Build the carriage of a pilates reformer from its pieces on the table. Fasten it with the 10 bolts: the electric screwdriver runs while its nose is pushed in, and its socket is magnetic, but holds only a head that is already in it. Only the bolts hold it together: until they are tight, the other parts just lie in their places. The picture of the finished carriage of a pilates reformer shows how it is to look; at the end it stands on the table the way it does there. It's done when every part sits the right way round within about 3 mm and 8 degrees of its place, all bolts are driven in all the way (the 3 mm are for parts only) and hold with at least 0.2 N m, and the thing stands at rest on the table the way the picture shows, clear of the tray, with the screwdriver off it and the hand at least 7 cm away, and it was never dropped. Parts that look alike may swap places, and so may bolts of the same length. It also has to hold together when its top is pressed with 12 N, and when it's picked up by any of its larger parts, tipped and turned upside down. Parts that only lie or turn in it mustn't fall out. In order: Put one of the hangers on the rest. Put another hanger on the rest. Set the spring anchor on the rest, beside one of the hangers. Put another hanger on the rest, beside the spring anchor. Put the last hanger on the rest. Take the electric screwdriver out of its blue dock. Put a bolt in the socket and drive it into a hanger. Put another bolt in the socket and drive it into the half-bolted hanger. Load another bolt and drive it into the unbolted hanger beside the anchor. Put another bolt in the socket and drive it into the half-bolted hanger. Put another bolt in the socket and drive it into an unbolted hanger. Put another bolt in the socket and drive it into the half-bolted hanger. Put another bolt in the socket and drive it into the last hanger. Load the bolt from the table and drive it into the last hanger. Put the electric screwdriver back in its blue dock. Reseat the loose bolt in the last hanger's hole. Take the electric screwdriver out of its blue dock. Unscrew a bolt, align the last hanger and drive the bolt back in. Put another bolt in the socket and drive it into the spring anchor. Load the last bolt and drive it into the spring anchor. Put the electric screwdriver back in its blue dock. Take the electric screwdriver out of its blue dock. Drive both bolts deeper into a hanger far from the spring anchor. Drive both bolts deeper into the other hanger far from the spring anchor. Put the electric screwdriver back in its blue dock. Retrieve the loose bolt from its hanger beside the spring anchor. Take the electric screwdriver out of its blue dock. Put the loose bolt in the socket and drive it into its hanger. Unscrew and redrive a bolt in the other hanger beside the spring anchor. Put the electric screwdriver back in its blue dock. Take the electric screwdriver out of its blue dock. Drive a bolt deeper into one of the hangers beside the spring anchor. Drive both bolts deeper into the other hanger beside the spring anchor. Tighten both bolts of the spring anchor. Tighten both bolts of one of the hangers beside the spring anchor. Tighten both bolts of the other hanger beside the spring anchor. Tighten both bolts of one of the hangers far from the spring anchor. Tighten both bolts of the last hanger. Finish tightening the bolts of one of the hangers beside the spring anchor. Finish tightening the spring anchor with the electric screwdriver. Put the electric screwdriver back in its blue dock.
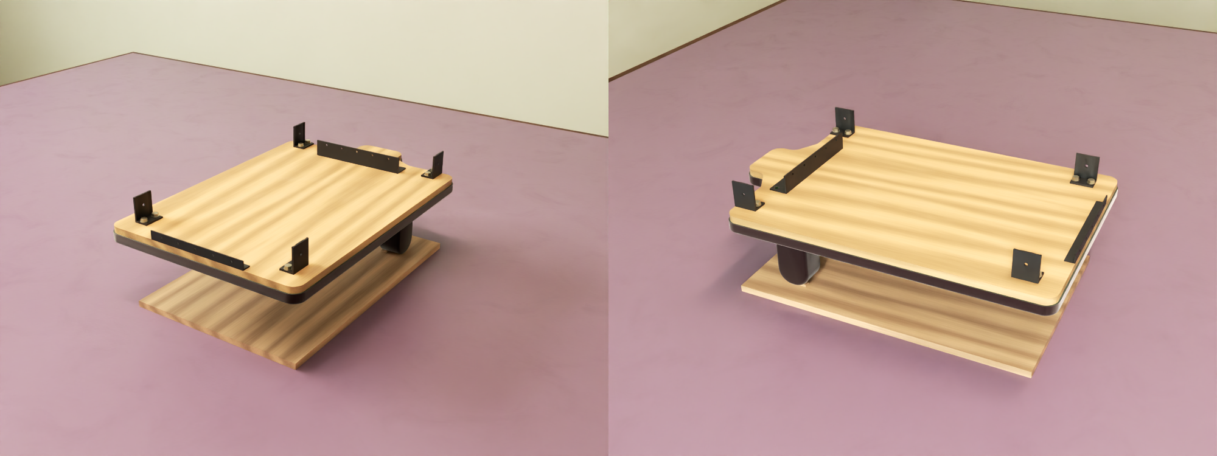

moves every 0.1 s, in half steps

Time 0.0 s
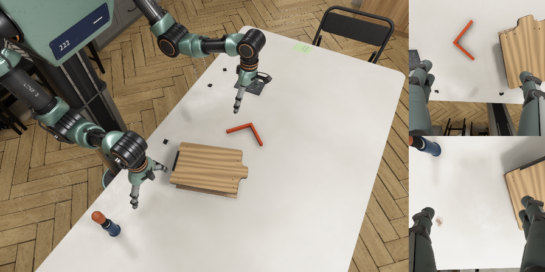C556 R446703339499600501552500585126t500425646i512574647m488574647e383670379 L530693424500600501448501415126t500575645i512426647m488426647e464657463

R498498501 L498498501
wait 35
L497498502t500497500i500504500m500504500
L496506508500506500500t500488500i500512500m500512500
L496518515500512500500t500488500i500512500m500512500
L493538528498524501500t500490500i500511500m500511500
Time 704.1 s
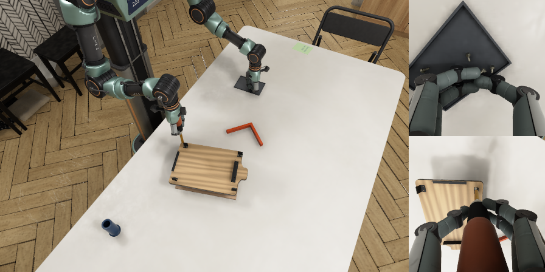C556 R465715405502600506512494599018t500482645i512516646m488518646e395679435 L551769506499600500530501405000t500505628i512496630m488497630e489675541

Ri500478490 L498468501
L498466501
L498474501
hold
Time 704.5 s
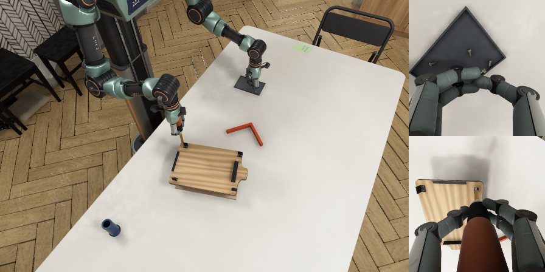C556 R465715405502600506512494599018t500482645i512516646m488518646e395679435 L551764506499600500530501405000t500505628i512496630m488497630e486677542

hold
hold
hold
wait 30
R498494501 L498496497498504501500
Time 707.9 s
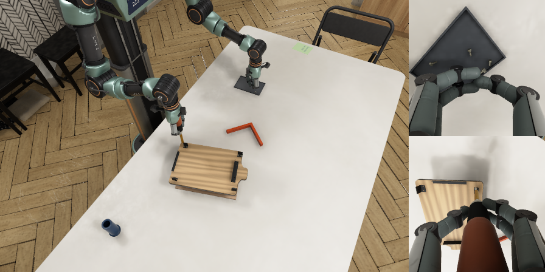C556 R465715405502600506512494599018t500482645i512516646m488518646e395679435 L551764506499600500530501405000t500505628i512496630m488497630e486677542

R498486501 L495494486495512504500
R507478502503500498500 L489488466490524507500
R519470506505502494500 L482484446484538509500
R540468513510504487500 L477478425477552512500
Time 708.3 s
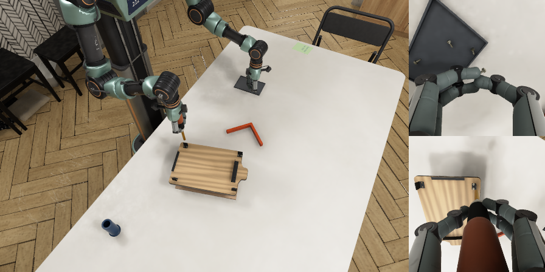C556 R468711405505600508513491599018t500482645i512516646m488518646e396679434 L549762497493600493510494401000t500505628i512496630m488497630e487676540

R560470520519506481500 L473472410471562514500
R577474527522508476500 L473464403465566513500
R589474533527510473500 L473458403463568510500
R593470535529512471500 L474452407462566509500
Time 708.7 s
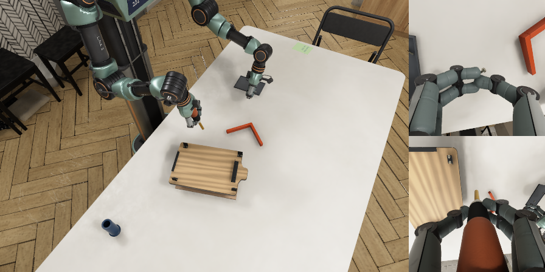C556 R485706411523594524516472595018t500482645i512516646m488518646e404679432 L543755476477594476466470411000t500505628i512496630m488497630e492672532

R592462534531512472500 L472444409459566505500
R589460533533512473500 L470438413456566500500
R583460531531512475500 L467438418454564499500i500501499
R575464531529510476500 L466434421450562497500
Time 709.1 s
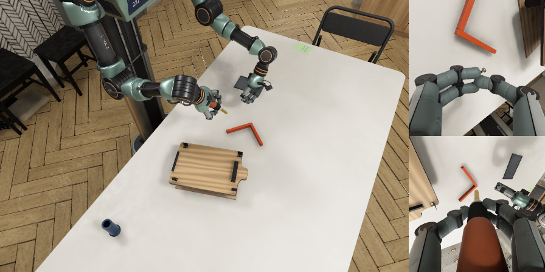C556 R504698418541581541517449585018t500482645i512516646m488518646e413678431 L537742457462585463433447448000t500505628i512497630m488497630e497667525

R561476529524508482500 L466434423449558495500
R547492527516506488500 L467434428451554494500
R532506523508504494500 L472436436454548494500
R519514516 L480446453462538496500
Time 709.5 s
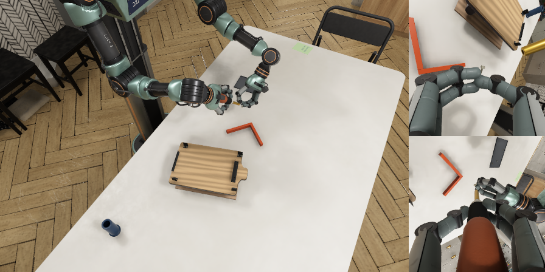C556 R513698423548574547515440578018t500482645i512516646m488518646e418677434 L531729442449572452420440495000t500505628i512497629m488497630e500662518

R510512513 L487462470474526495500t500498499
R503506508 L491478484485514496500i500501500
Lt500497498i500502499m500503498
L497494502
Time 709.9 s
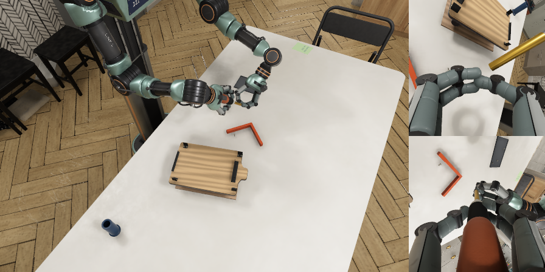C556 R514700424548574547515440578018t500482645i512516646m488518646e419677436 L529726439446568451419442508000t500504628i512498629m488497630e502659516

hold
Lt500498499
hold
hold
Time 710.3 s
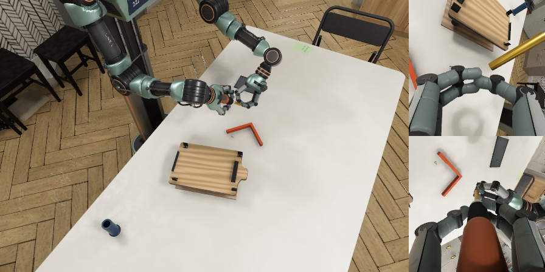C556 R514700424548574547515440578018t500482645i512516646m488518646e419677436 L529726439446568451419442508000t500504628i512498629m488497630e502659516

hold
hold
L498498504498502497500m500502499
L503504510494510492500t500502500i500496501m500498500
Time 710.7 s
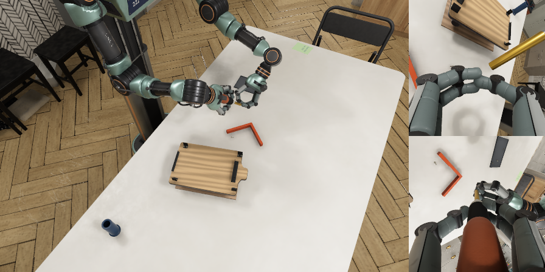C556 R514700424548574547515440578018t500482645i512516646m488518646e419677436 L529726439446568451418443509000t500504628i512498629m488497630e502659516

L507514520489522481500t500508501i500491501m500492500
L515526534482536466500t500510502i500489502m500490501
L518538549476550453500t500508501
L525546561470564443500
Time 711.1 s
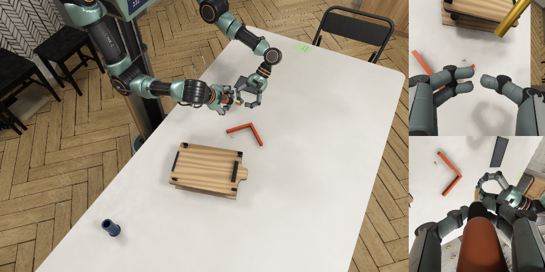C556 R514700424548574547515440578018t500482645i512516646m488518646e419677436 L533732447451575455414468540009t500514629i512488631m488488631e502660518

L527550567469572438500i500498500m500498500
L526550573471580437500
L526546575473584440500
L526544575477588442500
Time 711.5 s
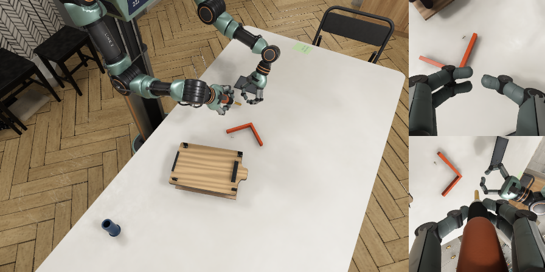C556 R514700424548574547515440579018t500482645i512516646m488518646e419677436 L539743461463585463447513584011t500515629i512487631m488486631e500665524

L527544577480592445500
L526540575485594449500
L524536577487596452500
L524530577490598453500
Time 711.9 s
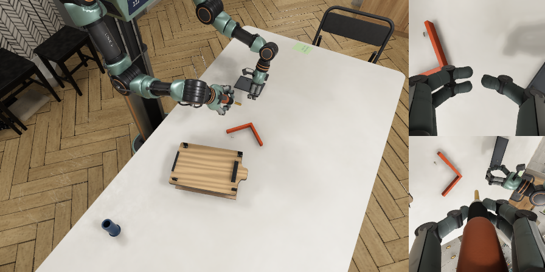C556 R514700424548574547515440579018t500482645i512516646m488518646e419677436 L545751477474593475516530594011t500515629i512487631m488486631e497669530

L524528579494600458500
L523526578497604460500
L524524577501604464500
L523520575503604468500
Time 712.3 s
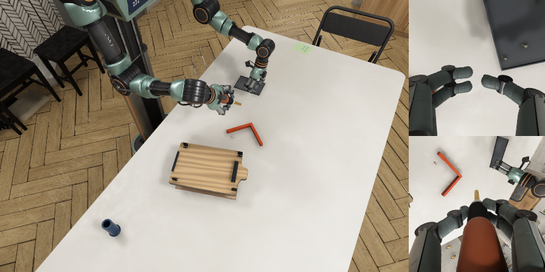C556 R514699424548574547515440579018t500482645i512516646m488518646e419677436 L550757493486598488580518557011t500515629i512487631m488486631e494673537

L524518577507602472500
L520514570509594476500
L516510558509578481500
L508506541506554488500
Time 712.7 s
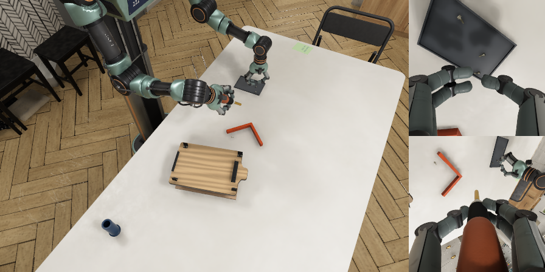C556 R514699424548574547515440579018t500482645i512516646m488518646e419677436 L555760507497600498600503500011t500515629i512487631m488486631e491675543

L505502524505532494500
L500500510503514498500
hold
hold
hold
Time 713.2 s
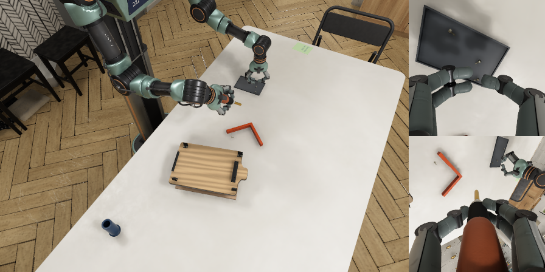C556 R514700424548574547515440579018t500482645i512516646m488518646e419677436 L556761509499600501600501490011t500515629i512487631m488486631e490676544

hold
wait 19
L498500501
L497510502499500498500
L497524502
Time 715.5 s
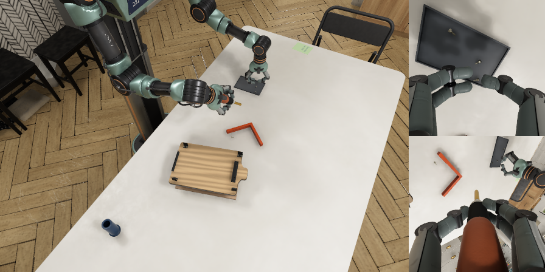C556 R514700424548574547515440579018t500482645i512516646m488518646e419677436 L556762509499600500600501490011t500515629i512487631m488486631e490676544

L497536502499498498500
L500538500
L498534501
L500524500
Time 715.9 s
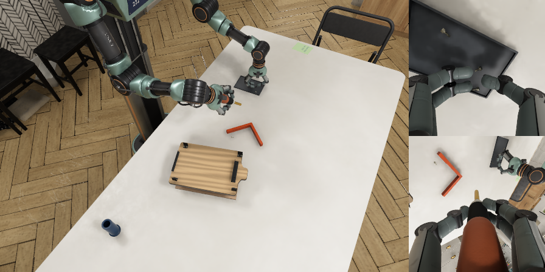C556 R514700424548574547516440579018t500482645i512516646m488518646e419677436 L556769509500600500600500491011t500515629i512487631m488486631e493674542

L497516500
L499510498
hold
L498502501
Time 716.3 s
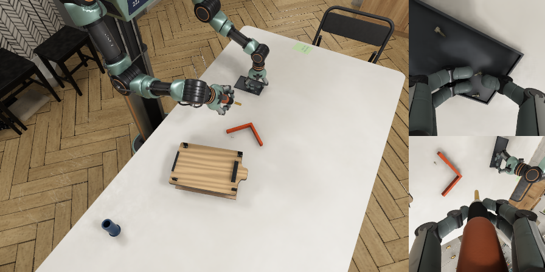C556 R514699424548574547515440579018t500482645i512516646m488518646e419677436 L556772509500600500600500491011t500515629i512487631m488486631e495673540

Lt500498500i500502500m500502500
Lt500495500i500505500m500505500
R498498501
Lt500496500i500505500m500505500
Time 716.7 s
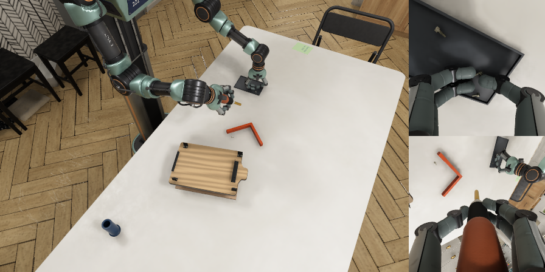C556 R514700424548574547515440579018t500482645i512516646m488518646e419677436 L556773509500600500600500491003t500510629i512491630m488491630e495673540

Lt500497500i500505500m500505500
Lt500497500
Lt500496500i500503500m500503500
Lt500501500i500501500m500501500
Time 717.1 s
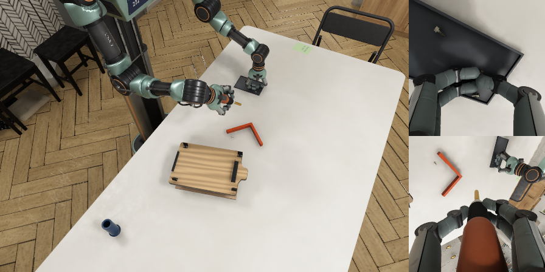C556 R514700424548574547515440579018t500482645i512516646m488518646e419677436 L556773509500600500600500491000t500507629i512495630m488495630e495673540

Lt500499499i500502499m500502499
Lt500497498i500504499m500503499
Li500504498m500504498
L498496501i500502499m500502499
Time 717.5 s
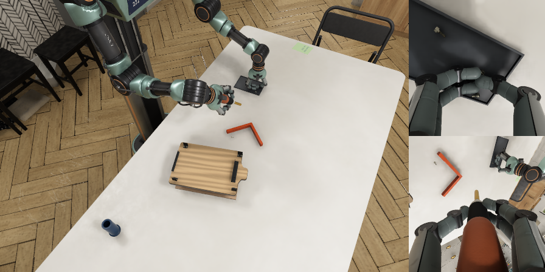C556 R514700424548574547515440579018t500482645i512516646m488518646e419677436 L556773509500600500600500491000t500506628i512497630m488497629e495673540

L498492501t500498499i500501500m500501500
L498488501
L498484501
L497476502
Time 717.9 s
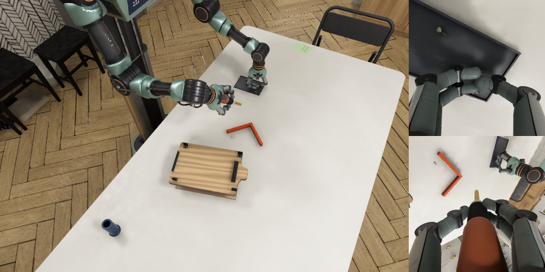C556 R514700424548574547515440579018t500482645i512516646m488518646e419677436 L556770509500600500600500491000t500506629i512497630m488497630e494673541

L497470502
L500466503
L500468503
L501476502
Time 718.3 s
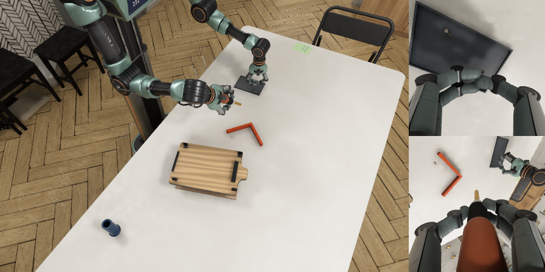C556 R514700424548574547515440579018t500482645i512516646m488518646e419677436 L556764509500600500600500491000t500506629i512497630m488497630e491675543

L498488501
hold
hold
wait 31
R497494500 L496498498500496500500
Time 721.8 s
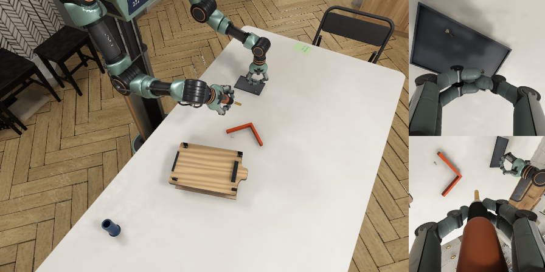C556 R514700424548574547515440579018t500482645i512516646m488518646e419677436 L556764509500600500600500491000t500506629i512497630m488497630e490675544

R494488492498500501500 L494498489497486502500
R490480480497502502500 L492496476494472505500
R489468466494504505500 L490490456490450510500
R489464458491506504500 L484484435487428517500
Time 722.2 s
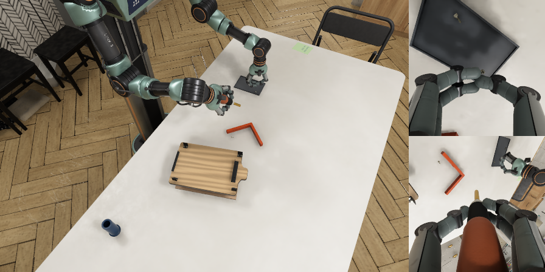C556 R513696420548576545518442580018t500482645i512516646m488518646e419677433 L555763504496600495599504511000t500506629i512497630m488497630e492675542

R491472462491504504500 L479480421485412523500
R495486474492504506500 L473478413484402529500
R503502490 L469474408487396532500
R508512504 L471468410490396537500
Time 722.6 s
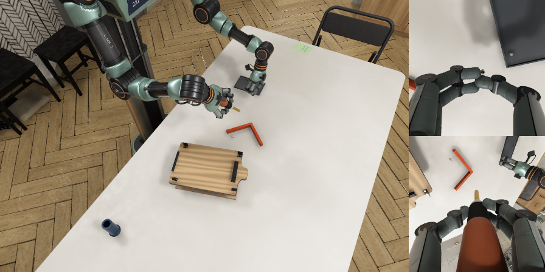C556 R513694414546580539522447582018t500482645i512516646m488518646e421675429 L550759486486597480569524568000t500506629i512497630m488497630e494672535

R509514508 L468464409492396543500
R505508506 L470462413496402548500
L470462413498404551500
L472456411502406556500
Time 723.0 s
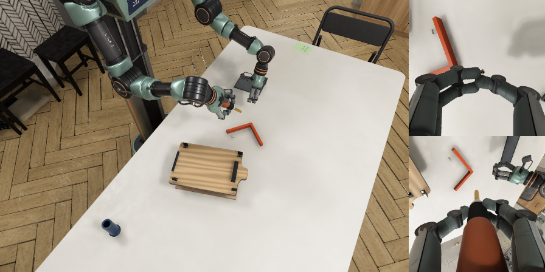C556 R514696415546580539522447582018t500482645i512516646m488518646e422675431 L544752467476590463499538593000t500506629i512497630m488497630e496669529

L467450412504406562500
L467444415506410565500
L465444419508414568500
L467444422512420570500
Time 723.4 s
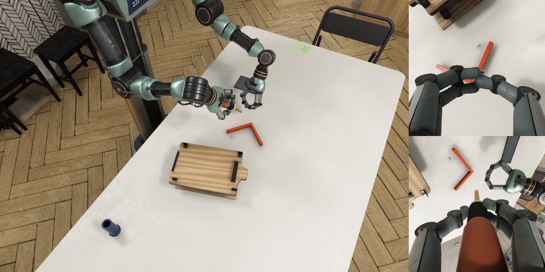C556 R514696415546580539522447582018t500482645i512516646m488518646e422676431 L537741448466578448430517570000t500506629i512497630m488497630e497666523

L469440424516422575500
L471440427517428577500
L474442437515438571500
L476448448514450559500
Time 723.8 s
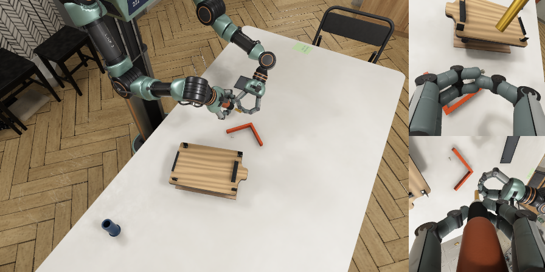C556 R514696415546580539522447582018t500482645i512516646m488518646e422676431 L532730432458565437409467526000t500506629i512497630m488497630e499662517

L481460464510464544500
L487474480506478528500
L494488492502490513500
hold
